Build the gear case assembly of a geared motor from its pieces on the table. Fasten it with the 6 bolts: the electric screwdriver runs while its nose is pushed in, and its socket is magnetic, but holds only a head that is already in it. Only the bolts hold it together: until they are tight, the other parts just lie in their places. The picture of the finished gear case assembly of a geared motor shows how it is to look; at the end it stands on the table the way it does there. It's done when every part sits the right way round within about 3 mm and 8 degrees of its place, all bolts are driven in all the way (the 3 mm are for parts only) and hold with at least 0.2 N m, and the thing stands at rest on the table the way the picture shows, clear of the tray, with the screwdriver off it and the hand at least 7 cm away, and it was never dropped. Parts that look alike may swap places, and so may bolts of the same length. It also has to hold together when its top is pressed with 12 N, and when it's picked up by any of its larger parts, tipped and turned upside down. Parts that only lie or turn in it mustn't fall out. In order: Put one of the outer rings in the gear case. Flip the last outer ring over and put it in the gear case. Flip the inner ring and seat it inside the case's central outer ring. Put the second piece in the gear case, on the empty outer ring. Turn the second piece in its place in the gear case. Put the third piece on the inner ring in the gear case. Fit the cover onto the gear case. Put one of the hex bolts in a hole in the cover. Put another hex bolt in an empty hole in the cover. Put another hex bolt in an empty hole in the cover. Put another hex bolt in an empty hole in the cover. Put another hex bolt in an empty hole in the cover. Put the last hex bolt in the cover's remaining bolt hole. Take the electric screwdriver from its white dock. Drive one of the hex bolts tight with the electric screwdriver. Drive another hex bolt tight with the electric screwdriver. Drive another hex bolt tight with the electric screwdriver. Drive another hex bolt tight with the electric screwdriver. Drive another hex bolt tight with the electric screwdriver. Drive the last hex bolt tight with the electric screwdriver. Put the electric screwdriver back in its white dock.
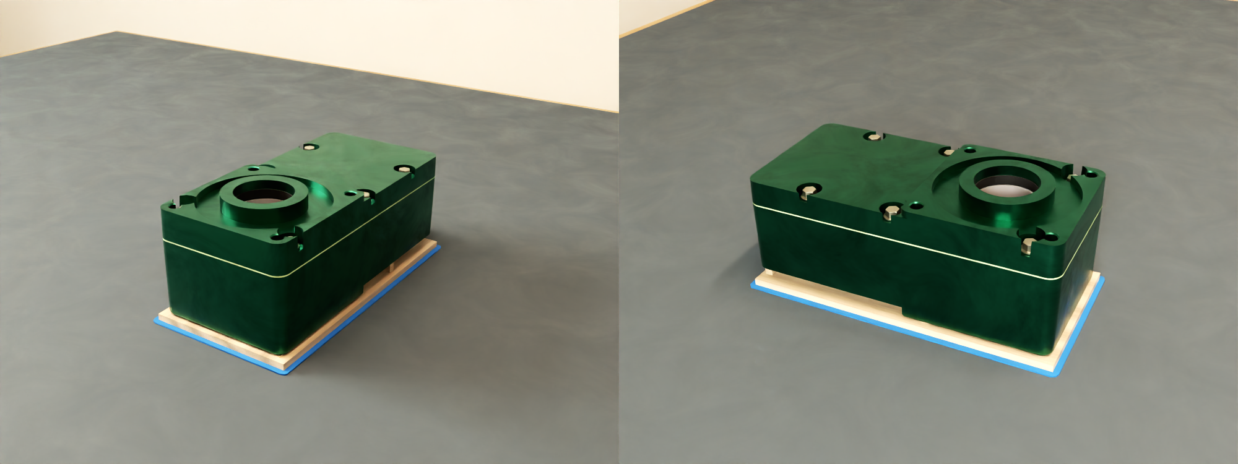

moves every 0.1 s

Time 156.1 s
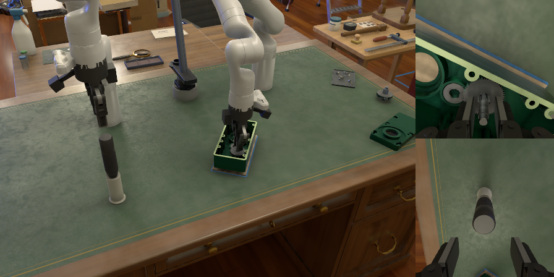C537 R435635454499600500460500591054e413535527 L527693500500600501519501402021e508568562

L499498501500521500500
L499499500500518500500
L501499500500513500500
L500500500
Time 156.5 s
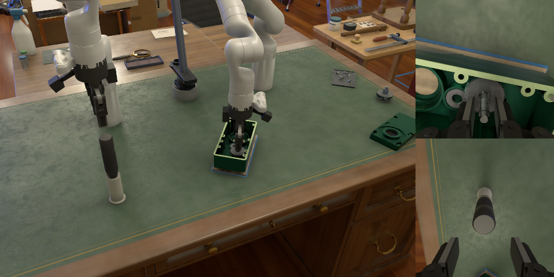C537 R435635454499600500460500591054e413535527 L527692500500600501493501400021e511566562

L500501500500502500479
hold
hold
hold
